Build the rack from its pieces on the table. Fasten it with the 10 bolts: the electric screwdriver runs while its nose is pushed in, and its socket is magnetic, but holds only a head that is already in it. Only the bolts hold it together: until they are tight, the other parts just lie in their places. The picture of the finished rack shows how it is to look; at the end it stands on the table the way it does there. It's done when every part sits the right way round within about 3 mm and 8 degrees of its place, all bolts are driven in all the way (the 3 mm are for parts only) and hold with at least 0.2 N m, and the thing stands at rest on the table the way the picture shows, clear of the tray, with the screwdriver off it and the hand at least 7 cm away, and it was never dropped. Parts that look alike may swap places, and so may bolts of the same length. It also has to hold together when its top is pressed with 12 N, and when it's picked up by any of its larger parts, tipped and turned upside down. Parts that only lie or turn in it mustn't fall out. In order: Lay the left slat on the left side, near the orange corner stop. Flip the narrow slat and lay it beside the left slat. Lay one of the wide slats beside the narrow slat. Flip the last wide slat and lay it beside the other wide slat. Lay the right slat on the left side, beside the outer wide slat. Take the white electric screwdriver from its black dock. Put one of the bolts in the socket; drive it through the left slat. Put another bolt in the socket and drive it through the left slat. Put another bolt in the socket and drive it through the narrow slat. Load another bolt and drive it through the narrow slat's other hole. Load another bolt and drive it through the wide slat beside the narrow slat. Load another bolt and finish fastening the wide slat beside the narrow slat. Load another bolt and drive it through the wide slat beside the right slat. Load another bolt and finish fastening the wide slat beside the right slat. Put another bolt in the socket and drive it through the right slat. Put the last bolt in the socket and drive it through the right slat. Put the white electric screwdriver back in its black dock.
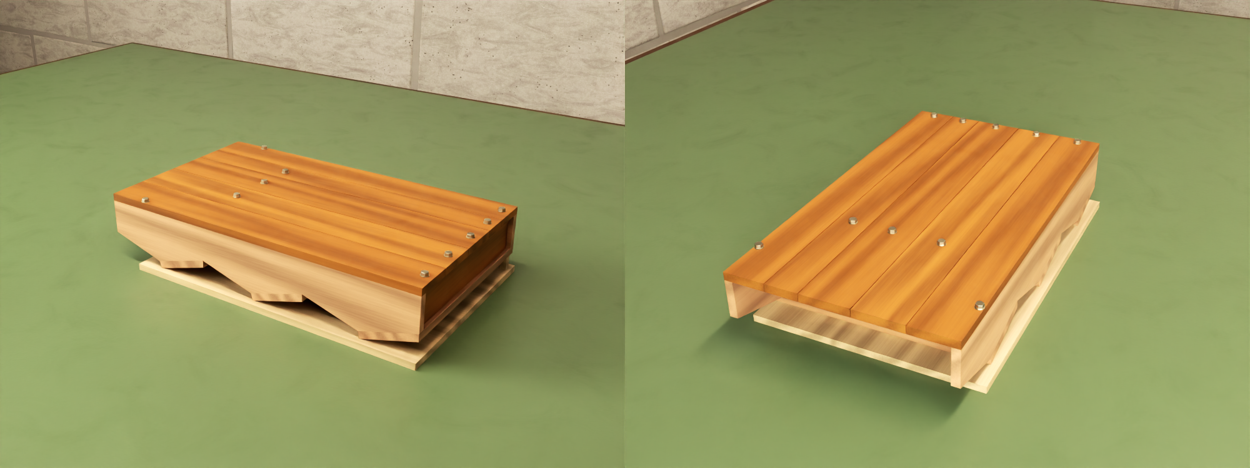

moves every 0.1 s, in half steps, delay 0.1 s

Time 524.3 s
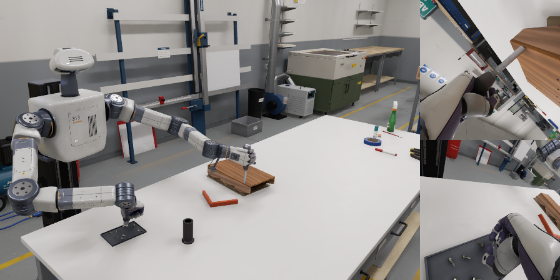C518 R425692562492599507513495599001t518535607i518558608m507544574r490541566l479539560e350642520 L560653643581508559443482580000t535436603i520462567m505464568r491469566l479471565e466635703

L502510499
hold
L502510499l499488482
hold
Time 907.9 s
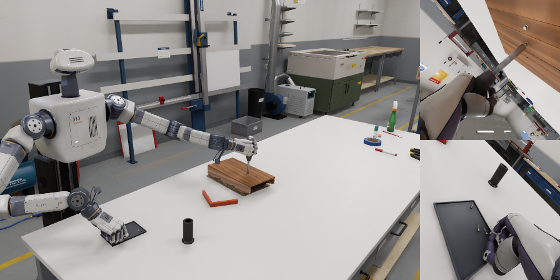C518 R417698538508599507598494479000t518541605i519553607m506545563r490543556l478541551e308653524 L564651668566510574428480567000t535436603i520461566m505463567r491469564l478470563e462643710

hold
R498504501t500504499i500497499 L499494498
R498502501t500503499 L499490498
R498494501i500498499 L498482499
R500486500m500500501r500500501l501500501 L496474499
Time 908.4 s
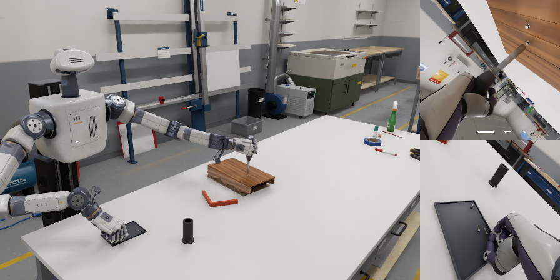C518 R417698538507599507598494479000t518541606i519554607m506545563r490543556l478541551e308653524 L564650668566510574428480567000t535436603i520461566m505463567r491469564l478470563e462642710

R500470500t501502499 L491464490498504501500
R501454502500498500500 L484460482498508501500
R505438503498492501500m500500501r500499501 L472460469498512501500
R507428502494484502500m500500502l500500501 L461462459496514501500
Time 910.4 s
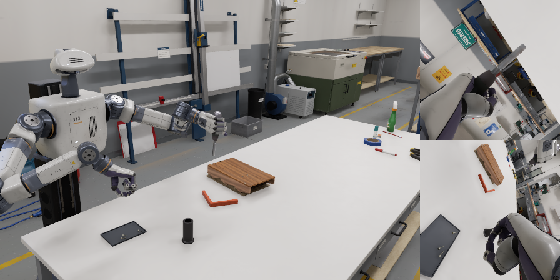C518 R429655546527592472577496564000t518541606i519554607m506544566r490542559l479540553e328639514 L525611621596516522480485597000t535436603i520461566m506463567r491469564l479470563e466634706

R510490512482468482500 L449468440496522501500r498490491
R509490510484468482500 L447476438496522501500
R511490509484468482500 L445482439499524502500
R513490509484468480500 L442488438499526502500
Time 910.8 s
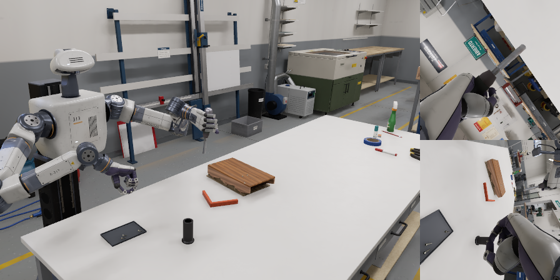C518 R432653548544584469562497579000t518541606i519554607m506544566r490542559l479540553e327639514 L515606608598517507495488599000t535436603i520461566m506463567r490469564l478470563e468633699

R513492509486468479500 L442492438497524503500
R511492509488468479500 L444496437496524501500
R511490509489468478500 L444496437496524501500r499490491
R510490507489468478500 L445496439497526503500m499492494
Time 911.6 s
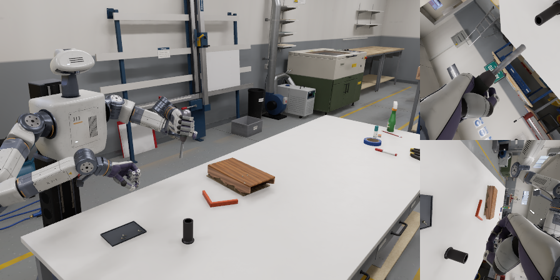C518 R438648552578561484522498598000t518541606i519554607m506544566r490542559l479540553e323640515 L493603582595518474528491596000t535436603i520461566m505463567r491469564l478470563e469634685

R514490506495468476500 L449490438497526503500
R516492506497468476500 L447490438497526503500i500494492
R514492506499468475500 L447492438499524502500
R514492506499468475500 L447494440499524502500
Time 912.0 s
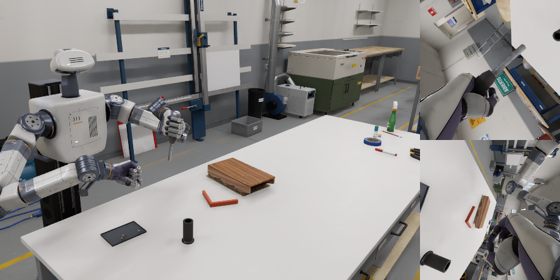C518 R441646553588548501500499600000t518541606i519554607m506544566r490542559l479540553e325645517 L482602569589518458544494590000t535436603i520461566m505463567r491469564l478470563e468634677

R514492506501468475500 L453496445499522502500r499489491
R517490508503468474500e534526517 L462500455499518502500
R520492511504472478500 L474506468499514502500m500492494
R523490516503478480500 L484512480499508502500
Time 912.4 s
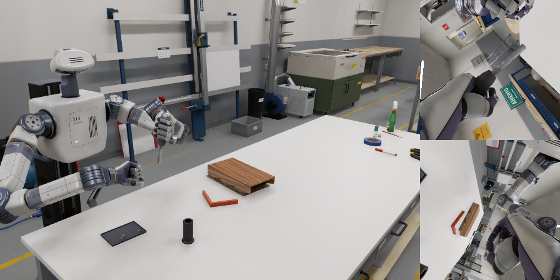C518 R444644556592532521478499598000t518541606i519554607m506544566r490542559l479540553e330651521 L473602559582519446556495583000t535436603i520461566m505463567r491469564l478470563e467633670

R529490521500484487500 L491518492
R533488526500490494500 L498520499501502502500
R531488526 L500520500
R526488526 L500518500
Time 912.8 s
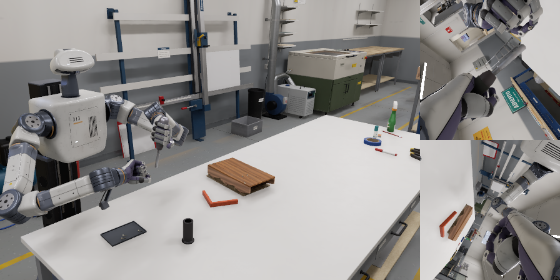C518 R450641560592525531468500595000t518541606i519554607m506544566r490542559l479540553e338653523 L472605557580519444558496581000t535436603i520461566m505463567r491469564l479470563e466635669

R520490519 L498512501
R512494513 L499506502
R506500507
hold
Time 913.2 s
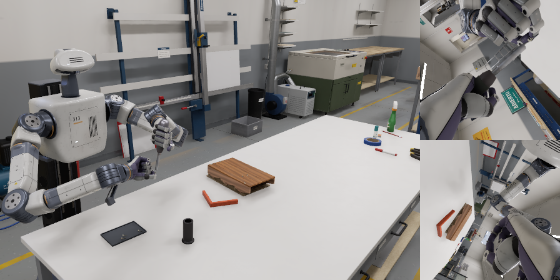C518 R454640564592525531468500595000t518541606i519554607m506544566r490542559l479540553e343653524 L472607557580519444558495581000t535436603i520461566m505463567r491469564l479470563e466637670

L500500500
Lr498490491
hold
hold
hold
hold
hold
hold
hold
hold
Lm500492493
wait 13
Rt500502499 Lm499492494r499489492
hold
hold
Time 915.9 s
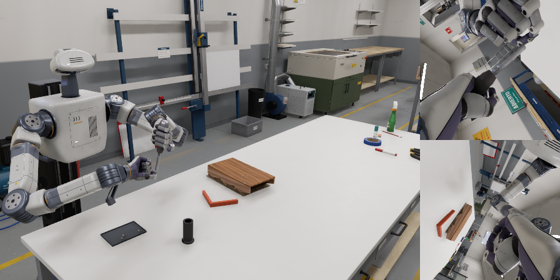C518 R454640564592525530468500595000t518541606i519554607m506544566r490542559l479540553e344653524 L472608557580519444558495581000t535436603i520461566m505463566r491469564l478470563e466637670

hold
hold
Lr499490491
hold
Lm500492494
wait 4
Lr498490491
L498500501
L496506501
L495512504
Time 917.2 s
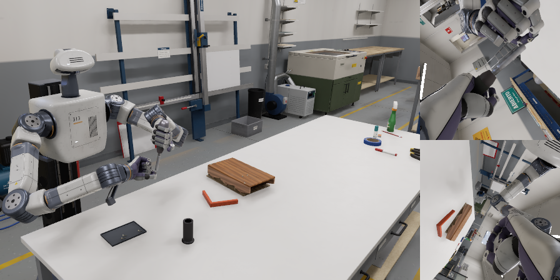C518 R454640564592525530468500595000t518541606i519554607m506544566r490542559l479540553e344653524 L472608557580519444558495581000t535436603i520461566m505463567r491469564l478470563e466637670

L497512503
R500498500 L499506502
L498502501
L496502501
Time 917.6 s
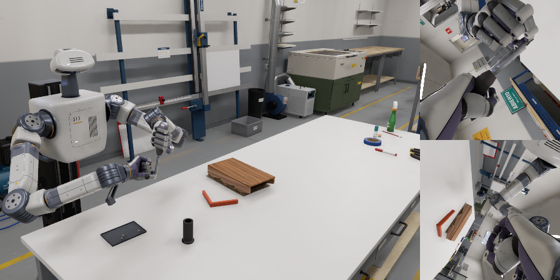C518 R454640564592525530468500595000t518541606i519554607m506544566r490542559l479540553e344653524 L471610557580519444558496581000t535436603i520461566m505463567r491469564l478470563e465638671

hold
L496502499
L498502499500502500500
L498502499500504500500
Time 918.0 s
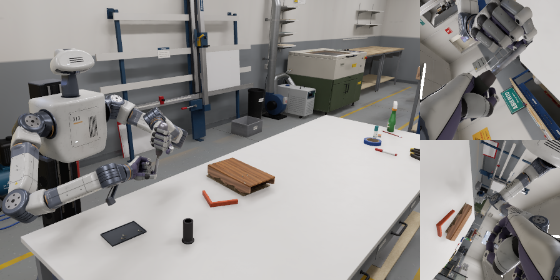C518 R454640564592525530468500595000t518541606i519554607m506544566r490542559l479540553e344653524 L471610557580519444558495581000t535436603i520461566m505463567r491469564l478470563e465639671

L499500496500510500500m500492493
L496500493498518501500
L493502492496528501500
L491502490494534500500
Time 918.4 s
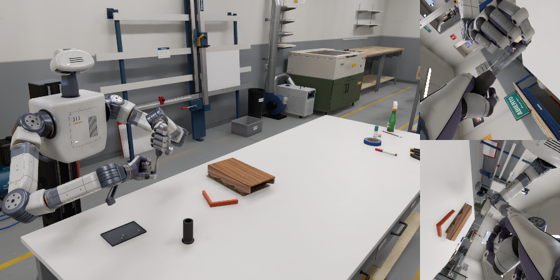C518 R454640564592525530468500595000t518541606i519554607m506544566r490542559l479540553e344653524 L470611556575518437565495576000t535436603i520461566m506463566r491469564l478470563e466638673

L488500489493540498500
L488498487493540498500
L490498488494534500500
L494498493496522501500r499490491e511468516
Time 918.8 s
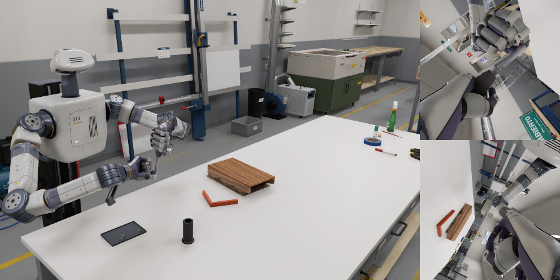C518 R454640564592525530469500595000t519541606i519554607m506544566r490542559l479540553e343653524 L467610553557514419582497557000t535436603i520461566m506463566r491469564l478470563e469633679

L499498498499508502500
L503500503501492502500
L506502507504478501500
L507504510507466502500
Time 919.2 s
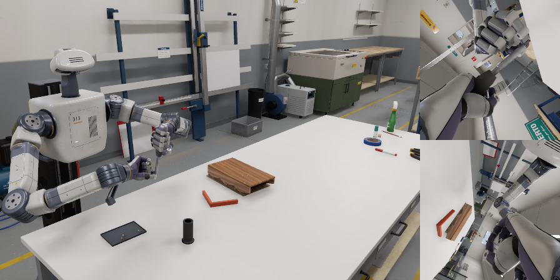C518 R454640564592525530468500595000t519541606i519554607m506544566r490542559l479540553e344653524 L467610553554513417584498555000t535436603i520461566m506463566r491469564l478470563e470629681

L508502512507460504500m499492494
L508502514506458505500
Rt499502499 L508500514505458503500
L507502517507456502500
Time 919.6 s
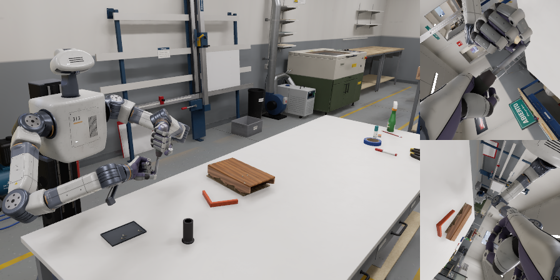C518 R454640564592525531468500595000t519541606i519554607m506544566r490542559l479540553e343653524 L470611555573518434568496573000t535436603i520461566m505463566r491469564l478470563e468634677

L505500517507456504500
L505500517507456504500
L503500518507458504500m500492494
L503500516507458502500
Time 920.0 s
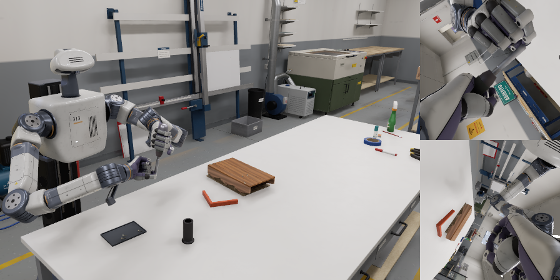C518 R454640564592525530468500595000t518541606i519554607m506544566r490542559l479540553e344653524 L472612559588522457545493589000t535436603i520461566m505463566r491469564l478470563e466637669

L501500516507458504500
L501500516507456504500
L499500517507456504500
L497500518507458504500
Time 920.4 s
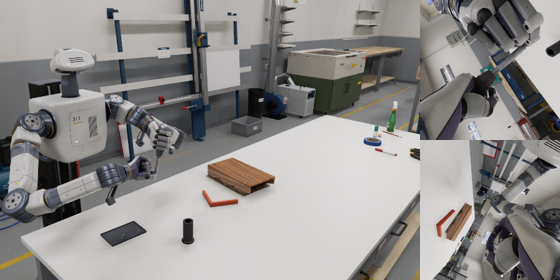C518 R454640564592525530469500595000t518541606i519554607m506544566r490542559l479540553e344653524 L473612564595525484519489598000t535436603i520461566m505463566r491469564l478470563e463636659

L496500516507458504500
L496498516507458502500
Rt499502499 L496498516507458502500i500494493
L494498514505460503500
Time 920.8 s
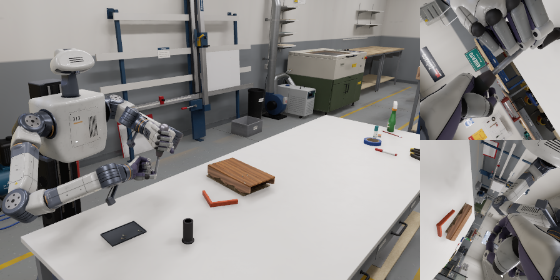C518 R454640564592525530469500595000t518541606i519554607m506544566r490542559l479540553e344653524 L473612568596526511493484599000t535436603i520461566m505463566r491469564l478470563e460632649

L495500510503472503500
Ri500497499
hold
hold
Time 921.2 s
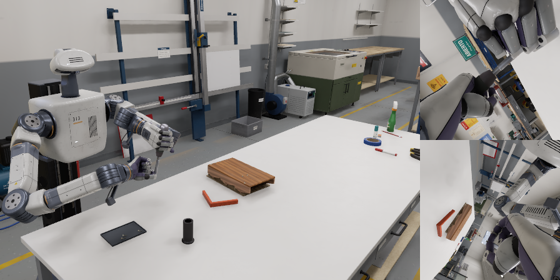C518 R454640563592525531468500595000t518541606i519553607m506544566r490542559l479540553e344653524 L472612570593527526478482596000t535436603i520461566m505463566r491469564l478470563e457630643

hold
hold
L498498501
hold
Ri500499499 Li501494492
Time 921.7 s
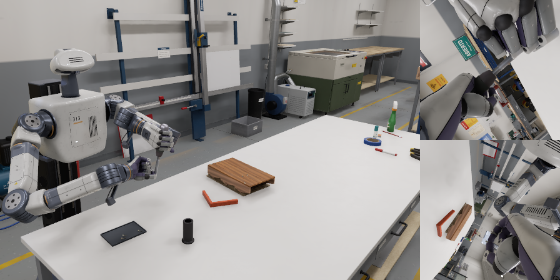C518 R454640564592525531468500595000t518540606i519553607m506544566r490542559l479540553e343653524 L472612570593527526478482596000t535436603i520461566m505463566r491469564l478470563e457630643

Rt499502499r500500501
Rm500500501l500500501
Rt499501499m500500502r500499502
R499500502i500499500l500500501 Li500494492
R498504501m500500502l501500501 Lr498489492
R498508501r500500501
R498516499l500500501
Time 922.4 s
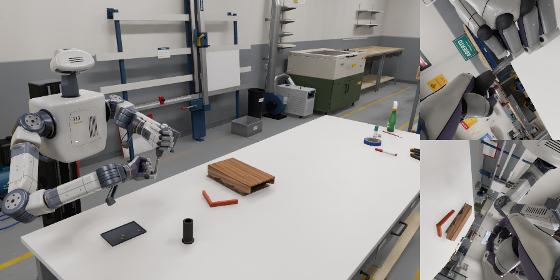C518 R454640564592525531468500595000t517540606i519553607m506543568r490541561l479540555e343653525 L472612570593527526478482596000t535436603i520461566m505463566r491469564l478470563e457630643

R495524497m500500501
R495530497
R496528499t501501500 Lr499490491
R498520501r500500501
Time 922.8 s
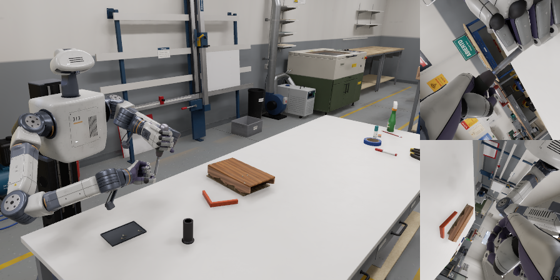C518 R453645563592525531468500595000t517541605i519553608m506543569r490541561l478540556e342655525 L472612570593527526478482596000t535436603i520461566m505463567r491469565l478470563e457630643

R498508501e495500497
R500494500l501499501
hold
hold
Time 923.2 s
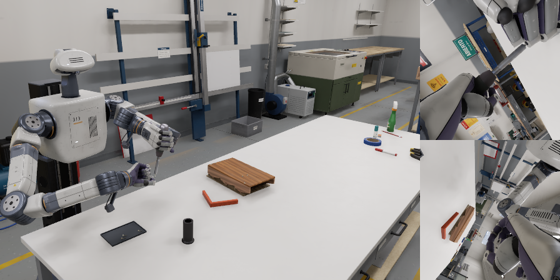C518 R453646563592525530469500595000t517541606i519553608m506543569r490541562l479540556e341656525 L472612570593527526478482596000t535436603i520461566m505463566r491469564l479470563e457630643

hold
hold
hold
hold
hold
Rm500500501
hold
Lr498490491
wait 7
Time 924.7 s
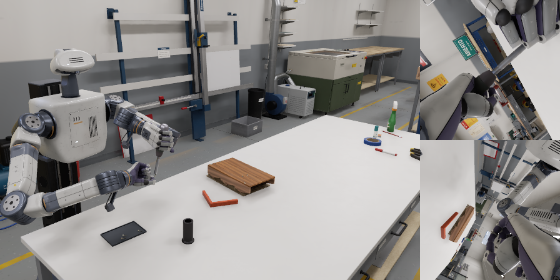C518 R453646563592525530468500595000t517541606i519553608m507543570r490541562l479539557e341655525 L472612570593527526478482596000t535436603i520461566m505463566r491469564l478470563e457630643

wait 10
Li500494491
hold
hold
Lr499490491
hold
hold
R498504501 L498496501
R498508499 L501492502i500494492
R492512494 L503488510
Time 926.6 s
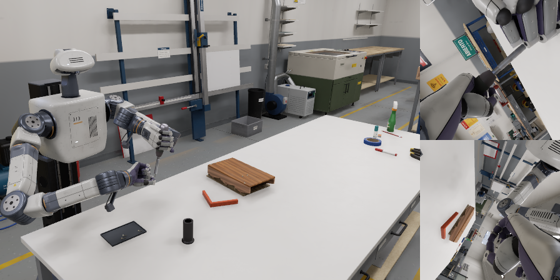C518 R453646563592525531468500595000t517541606i519553608m507543570r490541562l479539557e341655525 L472612570593527526478482596000t535436603i520461566m505463566r491469564l479470563e457630643

R485512486501502502500 L509488522500496500500
R474512476498508507500 L519492542500492500500
R468510468496516514500 L530496560500488500500
R465504460493530527500 L540506580501486498500
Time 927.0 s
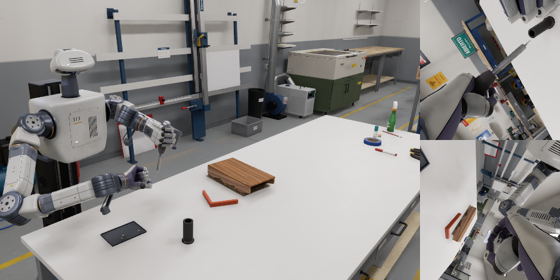C518 R449649560592528527472500596000t517541606i519553608m507543570r490541562l479539557e338656525 L474610576592527529475482595000t535436603i520461566m505463566r491469564l479470563e459629645

R466500456495542539500 L546512593501484498500
R470496453496554551500 L548516601501482498500m499492494
R473496452500562558500 L549516602501482498500
R477496448507566560500 L548518601501482498500
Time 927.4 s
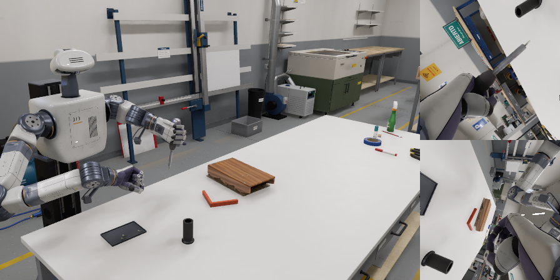C518 R443650550585553499501500600000t517541606i519553608m507543570r490541562l479539557e328647518 L483613594589524539465482592000t535436603i520461566m505463566r491469564l478470563e464632658

R478498446515568560500 L551518602502482499500e519510592
R479498444521568558500 L550518600502482499500
R480498439527568557500 L548518601502482499500
R482500439534566553500 L544518602501482498500m500492494
